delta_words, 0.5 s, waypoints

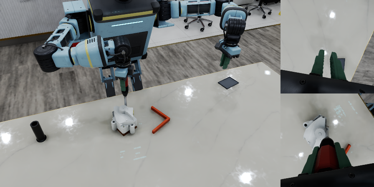R -75 673 810, 0 100 0, 19 0 98, 33. L 429 643 939, -1 100 -1, -31 0 95, 15. Camera 910, 0 67 75, 100 0 0

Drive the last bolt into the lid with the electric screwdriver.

R up 2 away 3 tipaway 0 close 13 L right 0
